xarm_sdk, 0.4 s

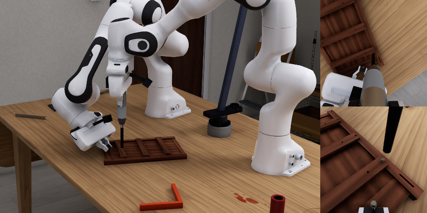R 518 -39 38, -38 70 -60, 88 48 1, 2. L 495 35 241, 0 2 -100, 68 73 1, 32. Camera 1359 1529 774, -54 -78 -31, -83 56 2
right.set_servo_cartesian([517.6, -39.2, 38.4, 179.3, -52.9, 119.1])
right.set_gripper_position(19)
left.set_servo_cartesian([495.1, 34.7, 241.0, 179.5, -0.8, 137.3])
left.set_gripper_position(343)

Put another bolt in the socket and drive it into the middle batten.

right.set_servo_cartesian([538.2, -50.2, 67.8, 175.9, -60.5, 113.2])
right.set_gripper_position(0)
left.set_servo_cartesian([520.1, 10.4, 269.1, 179.9, -0.7, 150.1])
left.set_gripper_position(4)
